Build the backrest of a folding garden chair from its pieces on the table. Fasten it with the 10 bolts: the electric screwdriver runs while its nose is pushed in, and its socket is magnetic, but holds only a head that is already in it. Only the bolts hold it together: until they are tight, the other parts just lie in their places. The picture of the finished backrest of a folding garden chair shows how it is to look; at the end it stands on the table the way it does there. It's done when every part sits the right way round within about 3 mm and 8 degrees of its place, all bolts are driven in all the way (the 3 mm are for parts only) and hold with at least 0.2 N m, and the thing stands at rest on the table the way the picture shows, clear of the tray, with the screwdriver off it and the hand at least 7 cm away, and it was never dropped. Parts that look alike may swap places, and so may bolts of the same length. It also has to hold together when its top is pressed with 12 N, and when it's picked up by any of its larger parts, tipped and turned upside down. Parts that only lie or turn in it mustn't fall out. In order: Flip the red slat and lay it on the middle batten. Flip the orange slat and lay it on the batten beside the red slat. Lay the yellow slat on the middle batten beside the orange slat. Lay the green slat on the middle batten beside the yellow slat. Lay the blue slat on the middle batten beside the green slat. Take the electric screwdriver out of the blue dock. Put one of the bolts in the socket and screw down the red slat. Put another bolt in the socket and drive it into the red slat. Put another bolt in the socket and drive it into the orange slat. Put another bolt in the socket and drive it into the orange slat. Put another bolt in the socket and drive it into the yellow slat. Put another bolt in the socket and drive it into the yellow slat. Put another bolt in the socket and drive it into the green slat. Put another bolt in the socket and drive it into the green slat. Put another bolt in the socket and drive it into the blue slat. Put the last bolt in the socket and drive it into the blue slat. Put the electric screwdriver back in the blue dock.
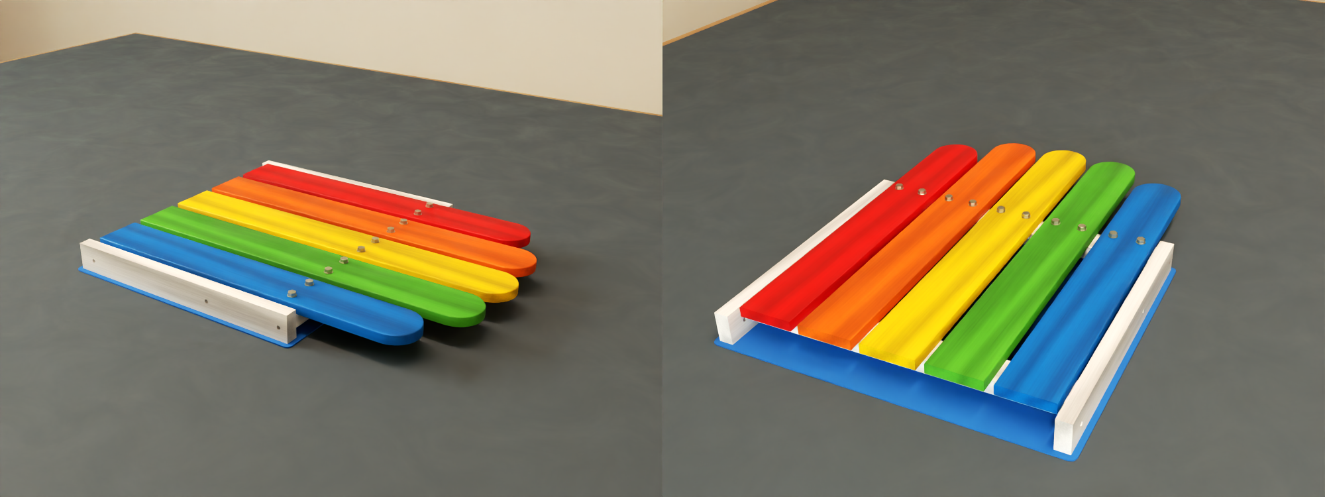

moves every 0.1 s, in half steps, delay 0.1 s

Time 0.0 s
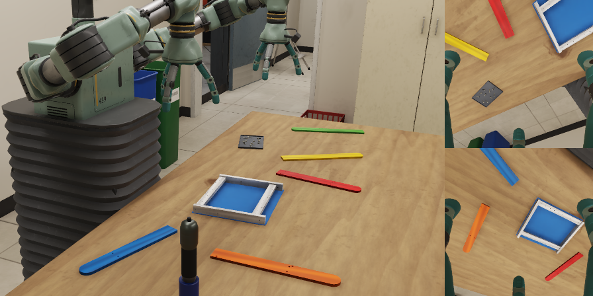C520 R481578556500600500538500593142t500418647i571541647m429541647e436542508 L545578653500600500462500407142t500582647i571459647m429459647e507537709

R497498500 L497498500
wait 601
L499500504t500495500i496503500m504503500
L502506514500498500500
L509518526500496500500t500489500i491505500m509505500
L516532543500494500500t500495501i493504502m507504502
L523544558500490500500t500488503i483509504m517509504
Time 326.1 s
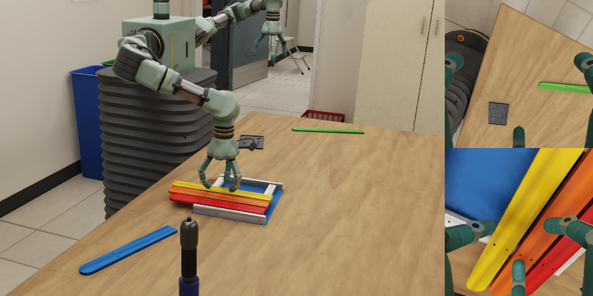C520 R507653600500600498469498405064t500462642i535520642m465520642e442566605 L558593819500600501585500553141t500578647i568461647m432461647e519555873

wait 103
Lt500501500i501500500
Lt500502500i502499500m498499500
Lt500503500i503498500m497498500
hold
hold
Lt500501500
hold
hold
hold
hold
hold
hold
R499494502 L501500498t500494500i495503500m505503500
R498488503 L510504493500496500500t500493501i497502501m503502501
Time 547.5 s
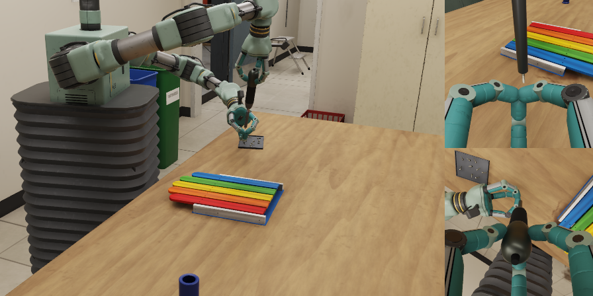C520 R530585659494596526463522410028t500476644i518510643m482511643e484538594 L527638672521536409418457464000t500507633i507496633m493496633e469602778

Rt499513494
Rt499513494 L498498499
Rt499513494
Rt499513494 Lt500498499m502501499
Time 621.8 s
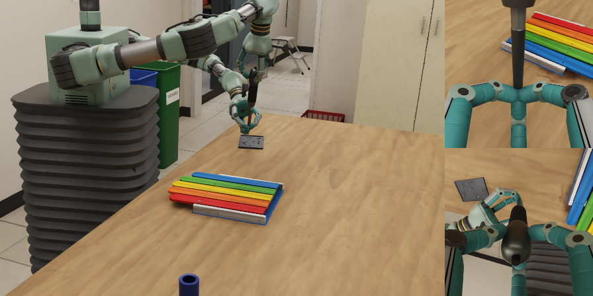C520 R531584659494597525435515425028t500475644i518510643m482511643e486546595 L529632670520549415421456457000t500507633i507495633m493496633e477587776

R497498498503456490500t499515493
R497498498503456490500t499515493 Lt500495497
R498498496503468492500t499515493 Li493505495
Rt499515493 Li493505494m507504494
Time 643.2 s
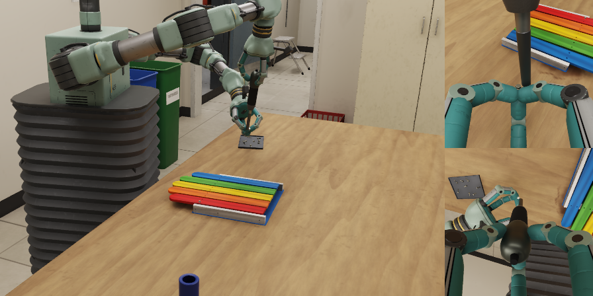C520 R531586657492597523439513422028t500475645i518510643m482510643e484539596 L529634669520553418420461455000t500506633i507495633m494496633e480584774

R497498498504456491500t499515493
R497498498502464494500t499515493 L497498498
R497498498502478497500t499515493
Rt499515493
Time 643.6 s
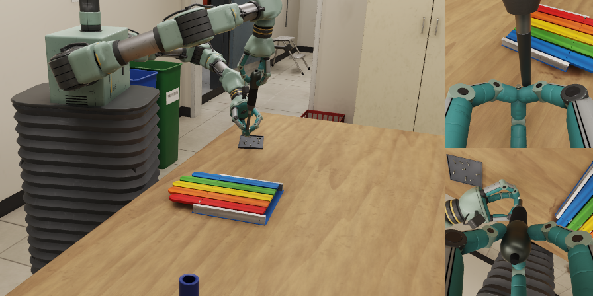C520 R531587657491597522461517409028t500475645i518510643m482510643e484539597 L529634669520554418420461455000t500506633i507495633m494496633e480584774

Rt499515493
Rt499515493
Rt499515493
Rt499515493e499494509
Rt499515493
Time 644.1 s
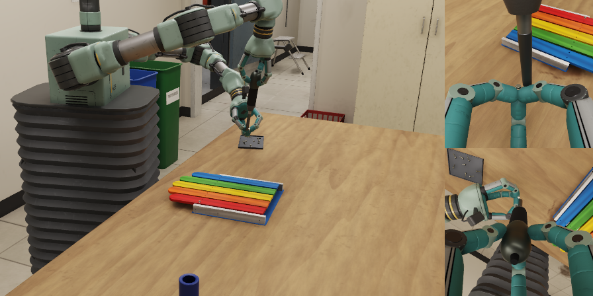C520 R531587657491597522463518409028t500475645i518510643m482510643e484539597 L529634669520554418420461455000t500506633i507495633m494496633e480584774

Rt499515493
Rt499515493
Rt499515493 L497496498498500499500
Rt499515493 L497496498494500498500
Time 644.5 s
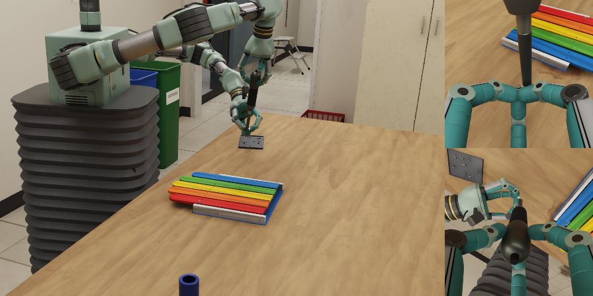C520 R531586657491597522463518409028t500475645i518510643m482510643e484538597 L529634669520554418420461455000t500506633i507495633m494496633e480584774

Rt499515493 L497498498490500497500t500497499
Rt499515493 L497498498485500497500t500498499i495504496m504503497
Rt499515493 L496500495481500496500
Rt499515493 L498500496481500496500i496503496
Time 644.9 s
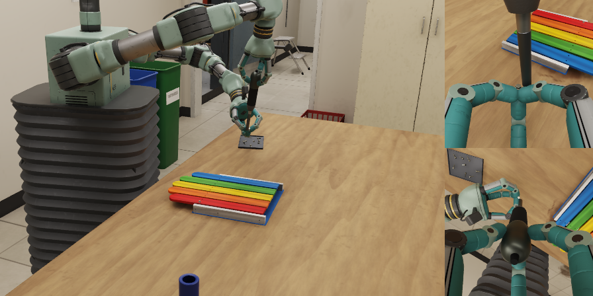C520 R531587657491597522463518409028t500475645i518510643m482510643e484538597 L529634668520548414419459458000t500507633i507495633m494496633e477590775

Rt499515493 L497500498483500496500
Rt499515493 L498500499488498496500i496503497m503502497
Rt499515493 L496502499
Rt499515493 L497508500t500499499
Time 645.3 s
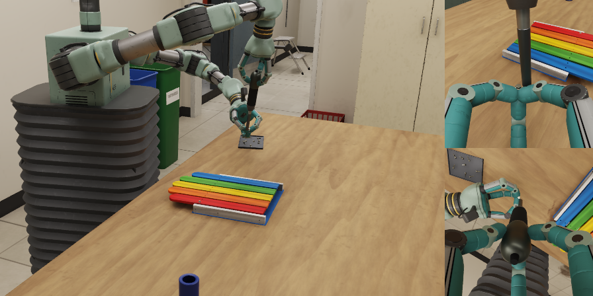C520 R531587657491597522463518409028t500475645i518510643m482510643e484538597 L529634668521539410418457462000t500507633i507495633m493496633e474596776

Rt499515493 L496516502i497503497m503502498
Rt499515493 L494526505504500501500
Rt499515493 L491528506
Rt499515493 L494524505506500502500
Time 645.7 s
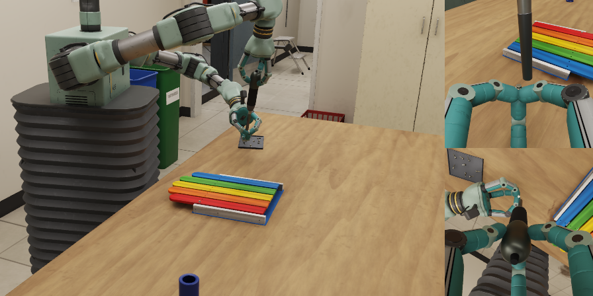C520 R531587657491597522463518409028t500475645i518510643m482510643e484538597 L529638669522539411419457461000t500507633i507496633m493496633e473599776

Rt499515493 L495516504504500501500i497502498
Rt499515493
Rt499515493
Rt499515493i485492492
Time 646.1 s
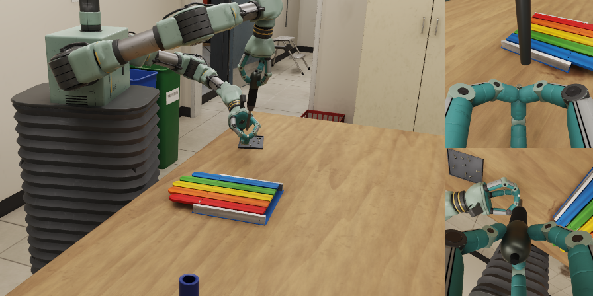C520 R531587657491597522463518409028t500475645i518510643m482510643e484538597 L528642670521541411419457460000t500507633i507496633m493496633e473599776

Rt499515493m516488491
Rt499515493
Rt499515493
Rt499515493m516488490
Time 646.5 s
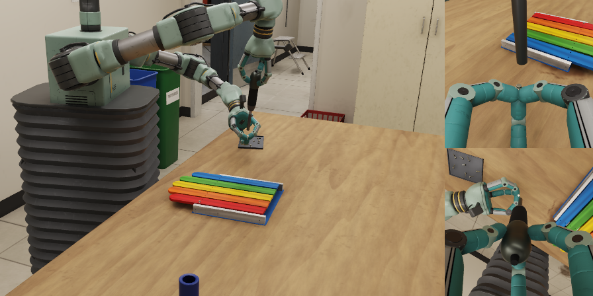C520 R531587657491597522463518409028t500475645i518510643m481510644e484538597 L528642670522541411419457460000t500507633i507496633m493496633e473599776

Rt499515493
Rt499515493
Rt499515493
Rt499515493
Rt499515493
Rt499515493
Rt499515493
Rt499515493i486491492m517489490
Rt499515493
Rt499515493
Rt499515493
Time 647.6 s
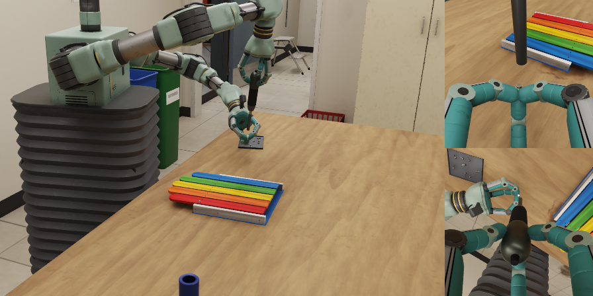C520 R531587657491597522463518409028t500475645i518510643m482510644e484538597 L528642670522541411419457460000t500507633i507496633m493496633e473599776

Rt499515493
Rt499515493
Rt499515493
Rt499515493
Rt499515493
Rt499515493
Rt499515493
Rt499515493
Rt499515493
Rt499515493
Rt499515493
Rt499515493
Rt499515493
Rt499515493
Rt499515493
Rt499515493
Rt499515493
Rt499515493
Rt499515493
Rt499515493
Rt499515493 L498494496503500502500t500496498i494503495m506504496
Rt499515493m517488489 L497490493507500505500
Rt499515493 L495484489511500508500
Rt499515493 L495478487517500510500e539432483
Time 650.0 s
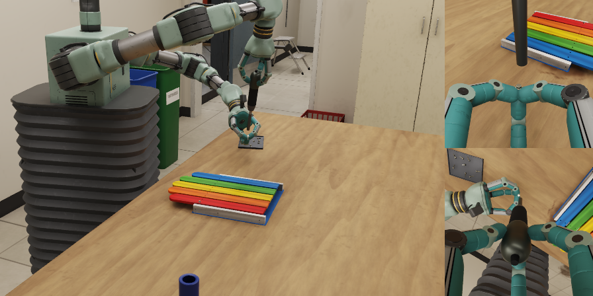C520 R531587657491597522463517409028t500475645i518510643m482510643e484538597 L528641669521543412420456459000t500507633i507496633m494496633e475596775

Rt499515493 L495474487519498511500
Rt499515493 L496474488517498510500
Rt499515493 L497478490511498508500
Rt499515493 L496480492i494504495
